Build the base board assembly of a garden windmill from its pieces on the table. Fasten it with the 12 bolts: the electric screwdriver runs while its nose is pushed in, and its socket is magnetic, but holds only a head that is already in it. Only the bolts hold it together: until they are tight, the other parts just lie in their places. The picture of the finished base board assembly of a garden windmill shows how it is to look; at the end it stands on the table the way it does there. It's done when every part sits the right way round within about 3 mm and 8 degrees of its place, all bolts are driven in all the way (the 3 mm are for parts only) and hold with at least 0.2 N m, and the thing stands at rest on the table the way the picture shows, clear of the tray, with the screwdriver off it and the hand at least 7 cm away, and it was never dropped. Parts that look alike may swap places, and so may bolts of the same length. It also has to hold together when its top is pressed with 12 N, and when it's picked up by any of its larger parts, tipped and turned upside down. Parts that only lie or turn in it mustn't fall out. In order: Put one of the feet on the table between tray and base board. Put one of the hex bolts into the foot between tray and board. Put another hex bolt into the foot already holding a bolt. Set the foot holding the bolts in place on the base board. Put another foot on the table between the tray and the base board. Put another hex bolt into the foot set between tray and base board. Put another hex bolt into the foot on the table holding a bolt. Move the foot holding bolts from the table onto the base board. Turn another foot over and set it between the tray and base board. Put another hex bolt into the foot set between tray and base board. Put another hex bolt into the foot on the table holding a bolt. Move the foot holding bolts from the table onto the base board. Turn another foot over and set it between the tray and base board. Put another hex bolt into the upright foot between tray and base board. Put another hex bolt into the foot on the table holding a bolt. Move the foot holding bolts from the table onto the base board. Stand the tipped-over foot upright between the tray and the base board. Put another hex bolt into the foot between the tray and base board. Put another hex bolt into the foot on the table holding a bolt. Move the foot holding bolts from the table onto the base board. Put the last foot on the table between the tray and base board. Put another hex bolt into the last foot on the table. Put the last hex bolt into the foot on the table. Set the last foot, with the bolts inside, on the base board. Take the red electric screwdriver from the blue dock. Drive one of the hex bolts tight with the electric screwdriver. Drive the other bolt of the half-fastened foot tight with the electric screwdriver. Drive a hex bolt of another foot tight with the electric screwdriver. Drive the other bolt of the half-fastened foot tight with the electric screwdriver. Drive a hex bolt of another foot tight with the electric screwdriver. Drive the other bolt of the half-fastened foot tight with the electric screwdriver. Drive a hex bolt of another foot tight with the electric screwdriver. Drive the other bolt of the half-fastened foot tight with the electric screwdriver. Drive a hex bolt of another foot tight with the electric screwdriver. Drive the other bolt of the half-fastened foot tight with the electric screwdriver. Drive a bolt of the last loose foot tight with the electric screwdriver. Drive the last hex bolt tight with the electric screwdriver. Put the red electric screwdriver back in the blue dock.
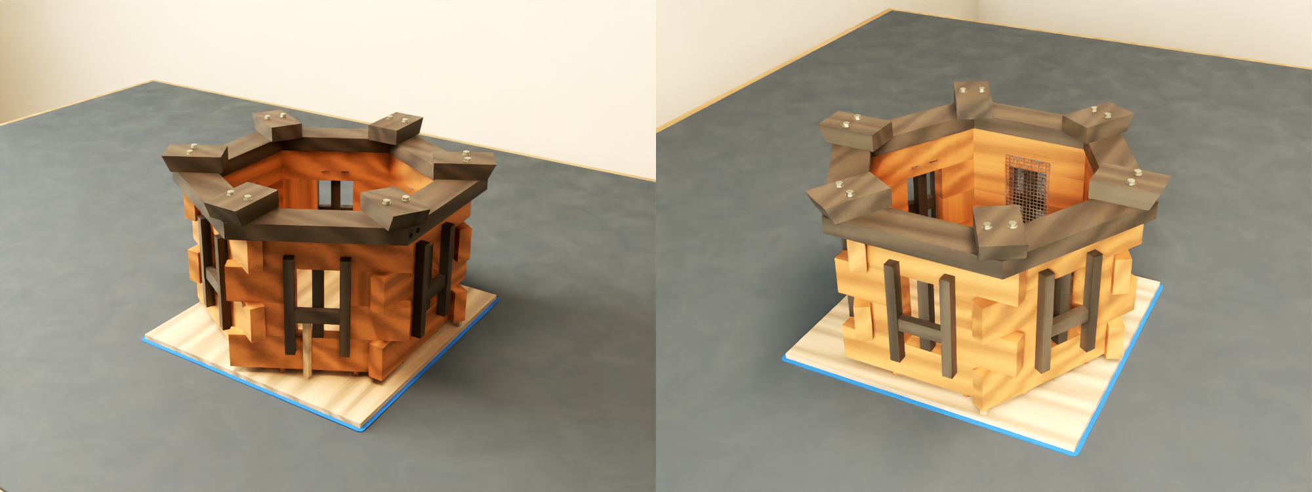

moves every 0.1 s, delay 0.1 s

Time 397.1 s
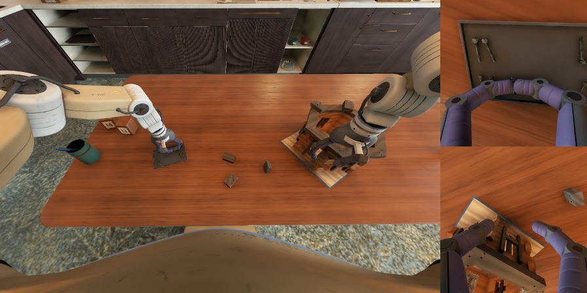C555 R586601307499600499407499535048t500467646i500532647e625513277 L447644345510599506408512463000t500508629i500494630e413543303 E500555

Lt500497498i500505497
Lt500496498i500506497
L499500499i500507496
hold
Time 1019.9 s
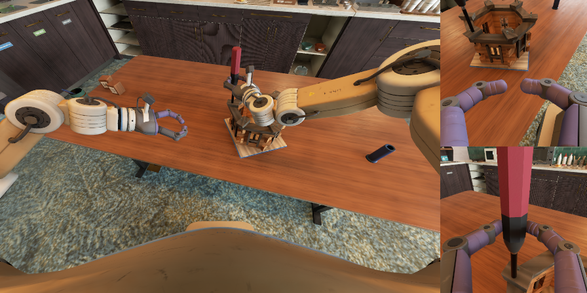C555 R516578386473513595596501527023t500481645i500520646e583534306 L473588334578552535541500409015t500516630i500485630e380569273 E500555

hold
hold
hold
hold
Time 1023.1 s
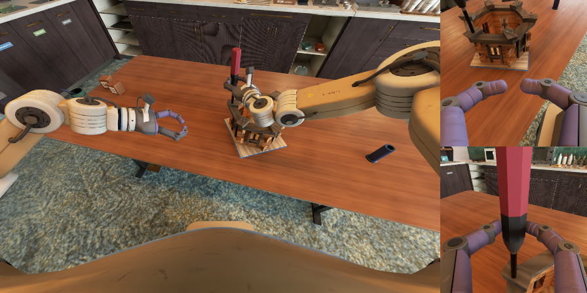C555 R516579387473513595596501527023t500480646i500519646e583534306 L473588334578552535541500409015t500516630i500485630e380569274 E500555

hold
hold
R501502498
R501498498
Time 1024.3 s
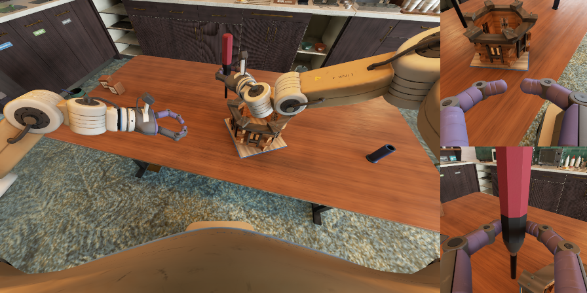C555 R506566382467514593594500533023t500480646i500519646e582528305 L473588333578552535541500409015t500516630i500485630e380569273 E500555

R493493494
hold
R501498498501499501500
R501498499
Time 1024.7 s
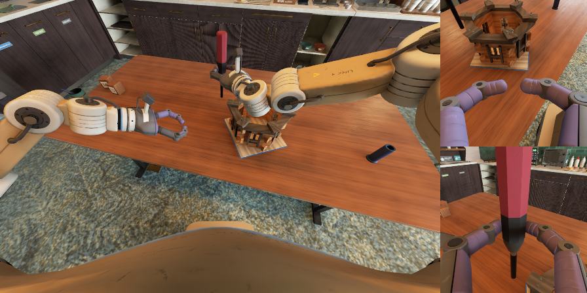C555 R504565380466514593594501535023t500480646i500519646e582527305 L473588333578552535541500409015t500516630i500485630e380569273 E500555

hold
R501498499500500500500
hold
hold
hold
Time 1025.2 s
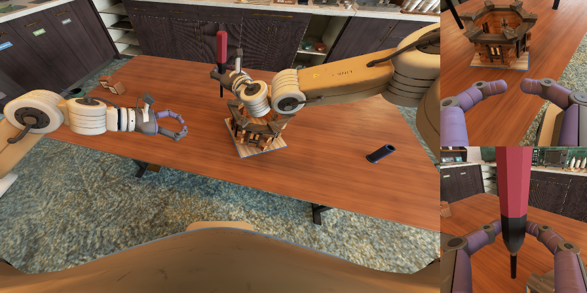C555 R504565381465514593594501535023t500480646i500519646e582527305 L473588333578552535541500409015t500516630i500485630e380569273 E500555

B499501498
B494505488
B486514471
B479522454
B473529442
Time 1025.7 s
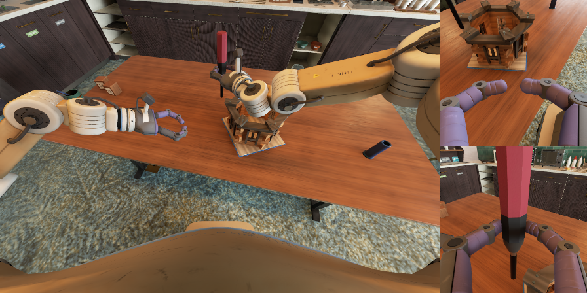C555 R503565380465514593594501535023t500480646i500519646e581527301 L473588333578552535541500409015t500516630i500485630e379568273 E500555

B471530438
B473528442
B479522455
B486514471
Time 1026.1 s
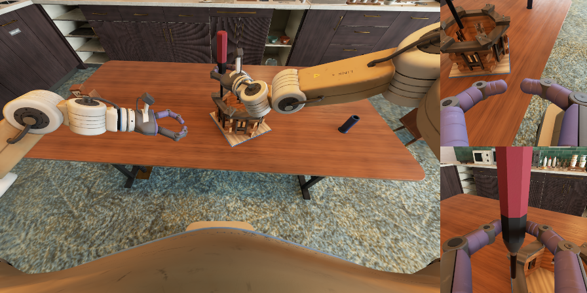C555 R504565381465514593594500535023t500480646i500519646e582527306 L473588334578552535541500409015t500516630i500485630e381569274 E500555

hold
hold
hold
R500497497
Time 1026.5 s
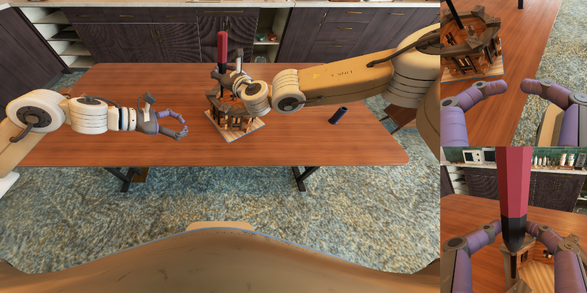C555 R504565381465514593594501535023t500480646i500519646e582527305 L474588334578552535541500409015t500516630i500485630e380569273 E500555

hold
R500497497
hold
hold
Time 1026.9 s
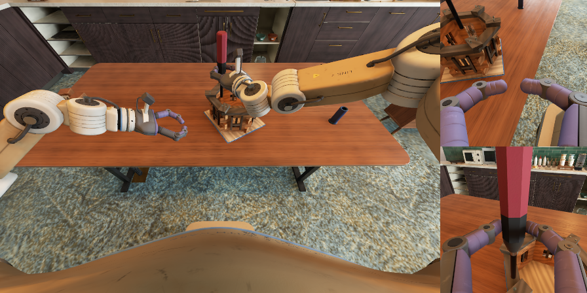C555 R504565381465514593594501535023t500480646i500519646e582527305 L473588333578552535541500409015t500516630i500485630e380569273 E500555

hold
hold
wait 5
R501499499i500463480
R502504499
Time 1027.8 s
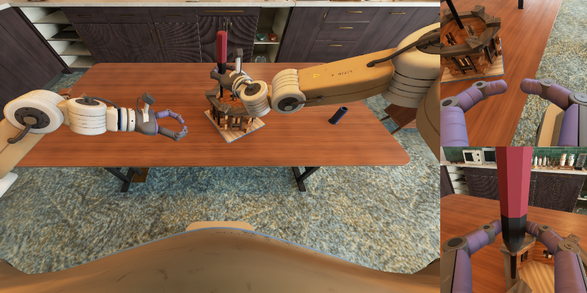C555 R504565381465514593594501535023t500480646i500519646e581527305 L473588333578552535541500409015t500516630i500485630e380569273 E500555

R503509499
R503512499500501500500
R503510499
R502506498
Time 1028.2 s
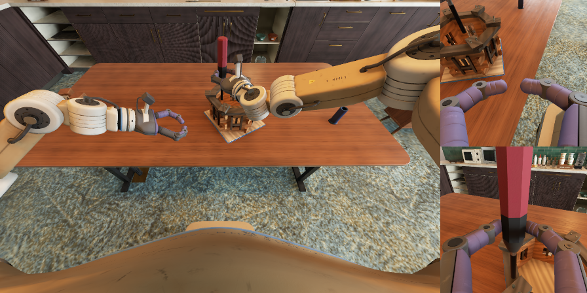C555 R504570381466514593594501534023t500480646i500519646e580529305 L473588333578552535541500409015t500516630i500485630e380569273 E500555

hold
hold
hold
R501498499
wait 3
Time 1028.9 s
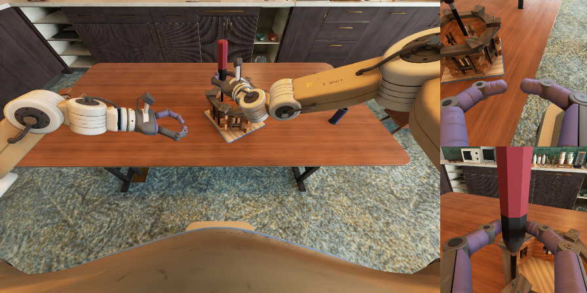C555 R504571381466514593594501534023t500480646i500519646e580530305 L473588333578552535541500409015t500516630i500485630e380569273 E500555

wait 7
Rt500526487
hold
hold
hold
hold
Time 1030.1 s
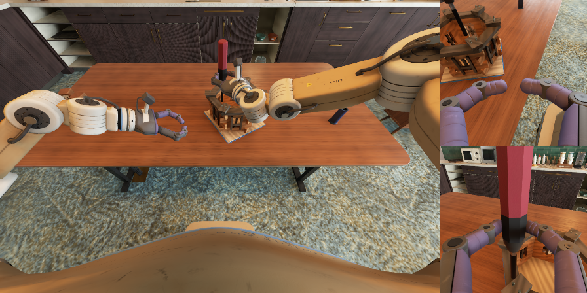C555 R504571381466514593594501534023t500480645i500520646e580530305 L473588333578552535541500409015t500516630i500485630e380569273 E500555

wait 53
Rt500526487
hold
hold
hold
Ri500463481
hold
hold
Ri500462480
hold
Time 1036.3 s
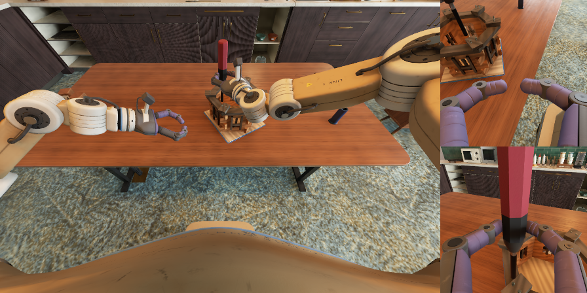C555 R504571381466514593594501534023t500481645i500520646e580530305 L473588333578552535541500409015t500516630i500485630e380569273 E500555

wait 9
Rt500526488
R502499498
R502503496
R502506495
R501508496
R501505497
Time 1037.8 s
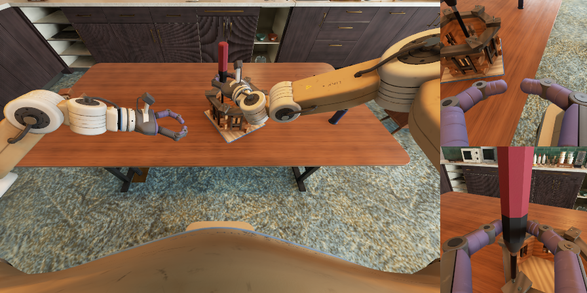C555 R504573380466514593594501534023t500481645i500520646e579531305 L473588333578552535541500409015t500516630i500485630e380569273 E500555

hold
hold
hold
hold
hold
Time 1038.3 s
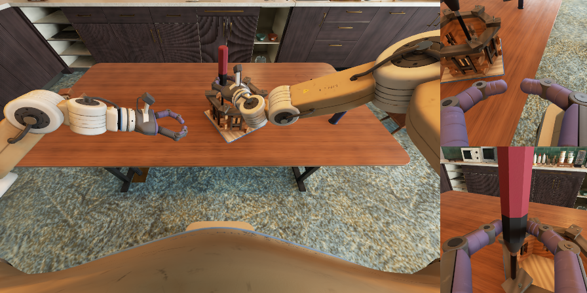C555 R504574380466514593594501534023t500481645i500520646e579531306 L473588333578552535541500409015t500516630i500485630e380569273 E500555

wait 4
R501499499
hold
R501500499
hold
hold
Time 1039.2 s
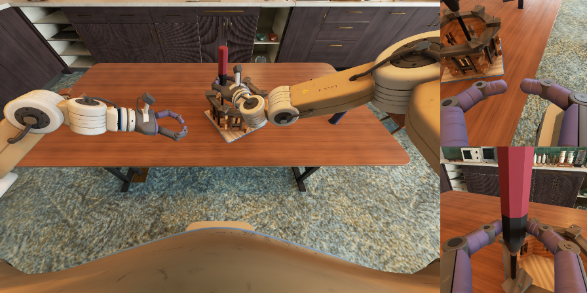C555 R504575380466514593594501534023t500481645i500520646e579531306 L473588333578552535541500409015t500516630i500485630e380569273 E500555

R502499498
R502500498
hold
hold
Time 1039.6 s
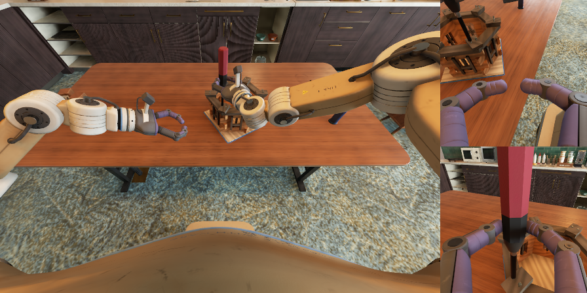C555 R505575380466514593594501534023t500481645i500520646e579531306 L473588333578552535541500409015t500516630i500485630e380569273 E500555

hold
R501499499
Re495497500
hold
R501500498
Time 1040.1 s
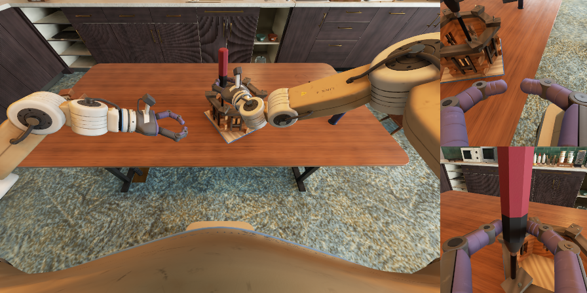C555 R504578380466514593594501534023t500481645i500520646e578533306 L473590333578552535541500409015t500516630i500485630e380570272 E500555

R501502498
R501503498
R501503498
hold
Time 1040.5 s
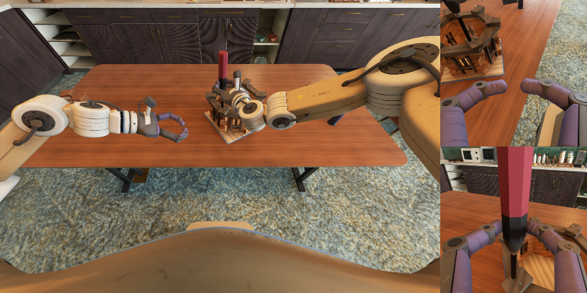C555 R504578380466514593594501534023t500481645i500520646e577533306 L473590334578552535541500409015t500516630i500485630e380570272 E500555

R501502499
hold
R502502498
R502501498
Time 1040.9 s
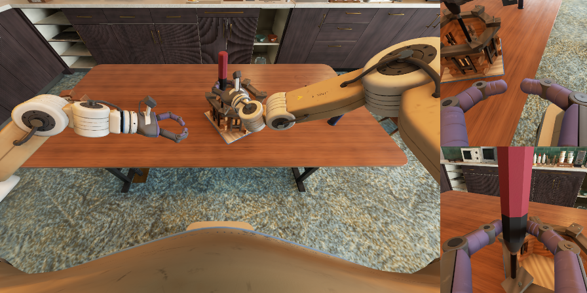C555 R504579380466514593594501534023t500481645i500520646e577533306 L473590334578552535541500409015t500516630i500485630e381570272 E500555

hold
hold
R501502498e495497500
hold
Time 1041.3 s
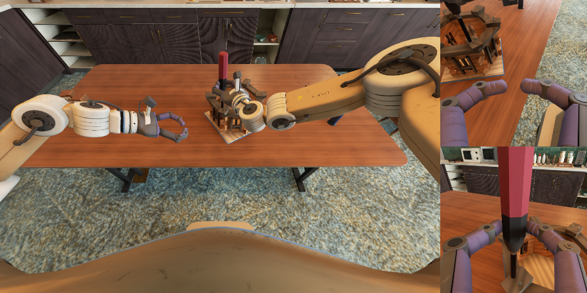C555 R504579380466514593594501534023t500481645i500520646e576533306 L473590334578552535541500409015t500516630i500485630e380570273 E500555

R501502498
R501503498
hold
hold
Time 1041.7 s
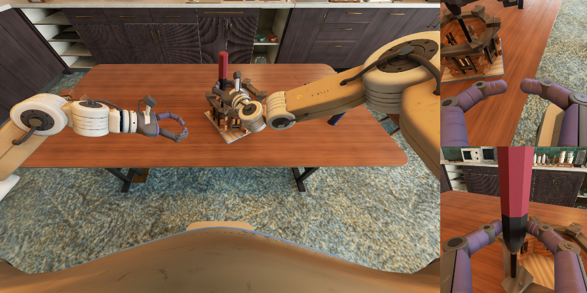C555 R504579380466513593594501534023t500481645i500520646e576532306 L473590334578552535541500409015t500516630i500485630e380570273 E500555

R501503499
hold
R501503498
hold
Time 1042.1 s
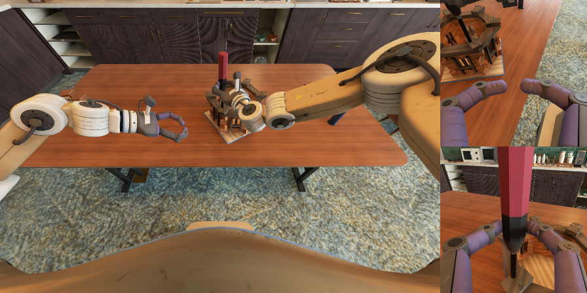C555 R504579380466513593594501534023t500481645i500520646e575532306 L473590334578552535541500409015t500516630i500485630e380570273 E500555

R501504498
hold
hold
hold
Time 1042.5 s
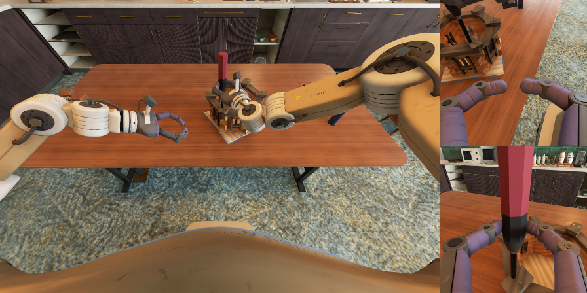C555 R504579380466513593594501534023t500481645i500520646e575532306 L473590334578552535541500409015t500516630i500485630e381570273 E500555

hold
hold
R502504497
hold
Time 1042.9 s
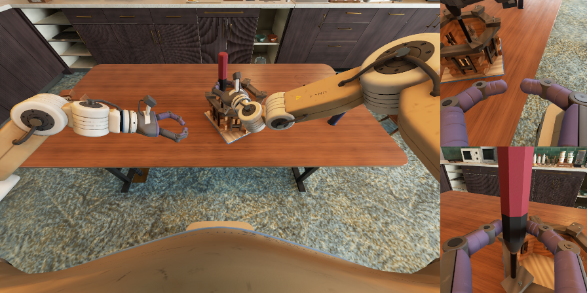C555 R504579380466513593594501534023t500481645i500520646e575532306 L473590334578552535541500409015t500516630i500485630e381570273 E500555

hold
hold
hold
hold
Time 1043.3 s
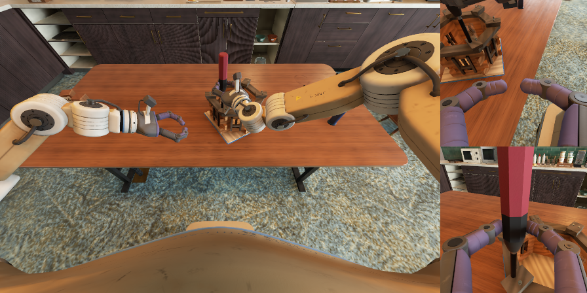C555 R505580380466513593594501534023t500481645i500520646e575532306 L473590334578552535541500409015t500516630i500485630e381570273 E500555

hold
hold
R501504498
hold
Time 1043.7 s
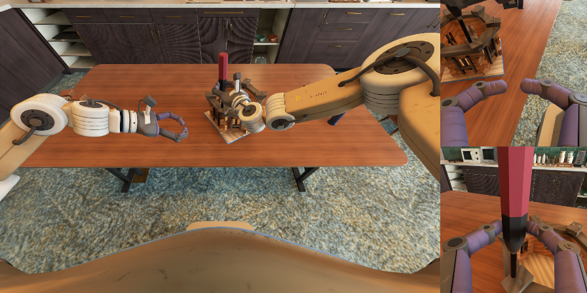C555 R504580380466513593594501534023t500481645i500520646e575532306 L473590334578552535541500409015t500516630i500485630e381570273 E500555

hold
hold
hold
hold
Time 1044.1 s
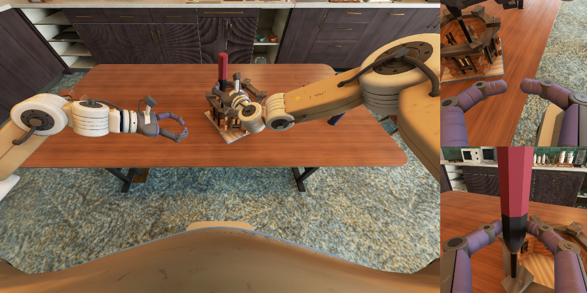C555 R504580380466513593594501534023t500481645i500520646e575532306 L473590334578552535541500409015t500516630i500485630e381570273 E500555

hold
hold
hold
R502504498
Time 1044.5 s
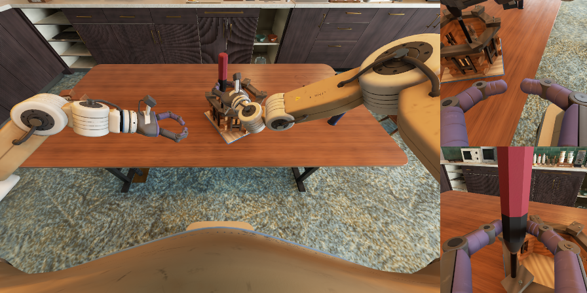C555 R504580380466513593594501534023t500481645i500520646e575532306 L473590334578552535541500409015t500516630i500485630e381570273 E500555

hold
hold
hold
hold
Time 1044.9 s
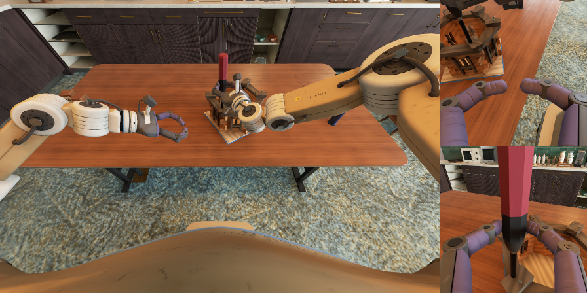C555 R505580380466513593594501534023t500481645i500520646e575533306 L473590334578552535541500409015t500516630i500485630e381570273 E500555

hold
hold
hold
R501504498
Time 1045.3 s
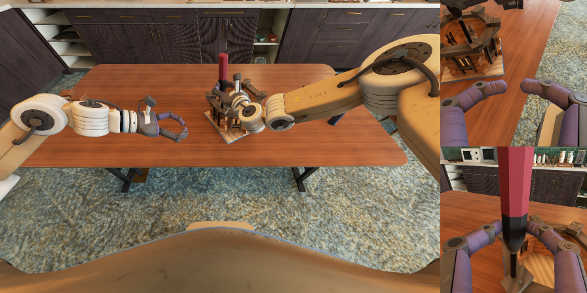C555 R505580380466513593594501534023t500481645i500520646e575533306 L473590334578552535541500409015t500516630i500485630e381570273 E500555

hold
hold
hold
hold
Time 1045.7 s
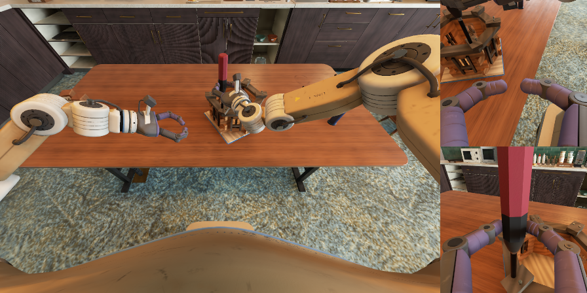C555 R504580380466513593594501534023t500481645i500520646e575533306 L473590334578552535541500409015t500516630i500485630e381570273 E500555

hold
hold
hold
hold
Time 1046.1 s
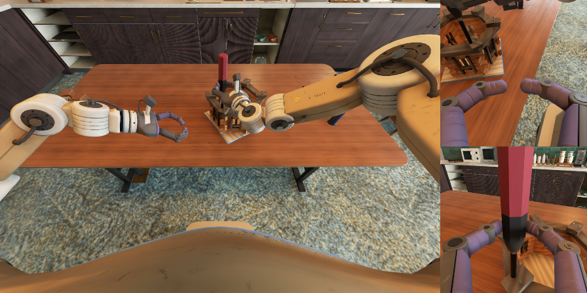C555 R504580380466513593594501534023t500481645i500520646e575533306 L473590334578552535541500409015t500516630i500485630e381570273 E500555

hold
hold
hold
R501504498
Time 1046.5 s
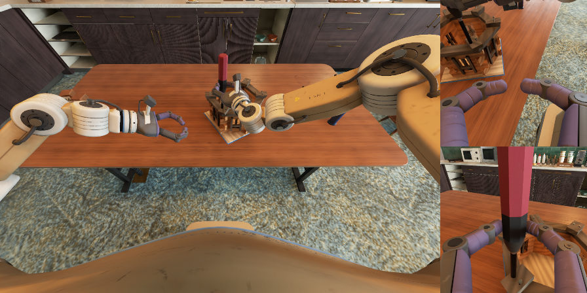C555 R504581380466513593594501534023t500482645i500522648e575533306 L473590334578552535541500409015t500516630i500485630e381570273 E500555

Rt500523489i500459477
Rt500520491
Rt500523490i500459477
Rt500524489
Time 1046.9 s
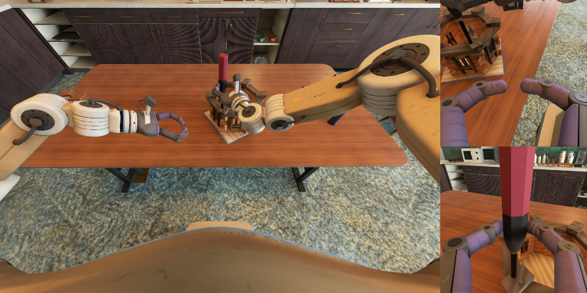C555 R504581380466513593594501534023t500481645i500520646e575533306 L473590334578552535541500409015t500516630i500485630e381570273 E500555

Ri500461479
Rt500525488
hold
hold
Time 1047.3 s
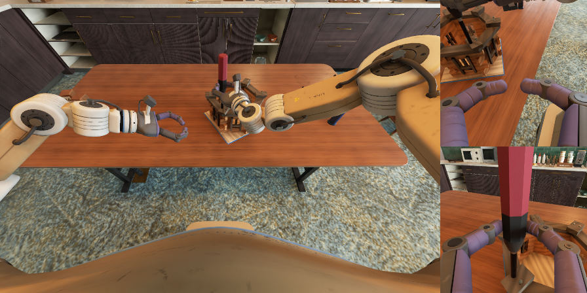C555 R504581380466513593594501534023t500481645i500520646e575533306 L473590334578552535541500409015t500516630i500485630e381570273 E500555

hold
R502500498
R501495498
R501487498
R502480498
R506476498
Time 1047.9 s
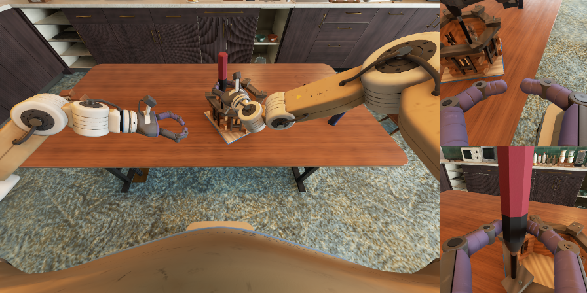C555 R504578380466514593594500534023t500481645i500520646e577530306 L473590334578552535541500409015t500516630i500485630e380570272 E500555

R511484495
R512491495501500500500
hold
hold
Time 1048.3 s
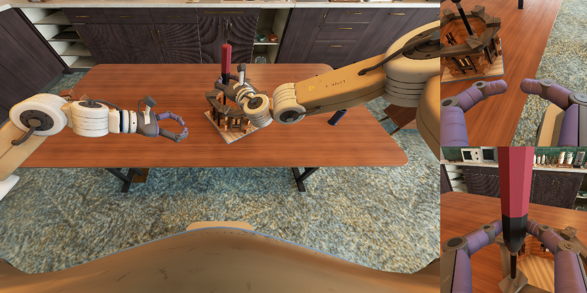C555 R508573379466514593594500534023t500481645i500520646e580527305 L473590333578552535541500409015t500516630i500485630e380570272 E500555

hold
hold
hold
hold
